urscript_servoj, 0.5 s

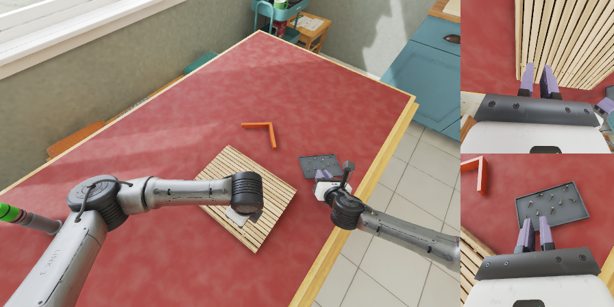R joints 47 62 -84 111 -9 -51 -86, 536 -325 45, 87 -3 -50, -3 -100 0, 13. L joints 64 13 -85 107 66 -95 143, 392 -39 88, -1 -1 -100, 78 -63 0, 16. Torso joints 384. Base. Head 0 58. Camera 229 0 680, 54 0 -84, 0 -100 0
servoj([0.8248, 1.0749, -1.4638, 1.9447, -0.1642, -0.8932, -1.5001]) # right
rq_move(221) # right
servoj([1.1167, 0.2269, -1.4916, 1.8694, 1.1459, -1.6654, 2.4932]) # left
rq_move(212) # left
set_torso([0.384])
set_base([0.000, 0.000, 0.0000])
set_head([-0.0045, 1.0057])

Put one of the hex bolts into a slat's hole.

servoj([0.8598, 0.9965, -1.4583, 1.7833, -0.1290, -0.7930, -1.5340]) # right
servoj([1.1163, 0.2268, -1.4917, 1.8702, 1.1458, -1.6654, 2.4942]) # left
set_base([0.000, 0.000, 0.0001])
set_head([-0.0067, 1.0055])
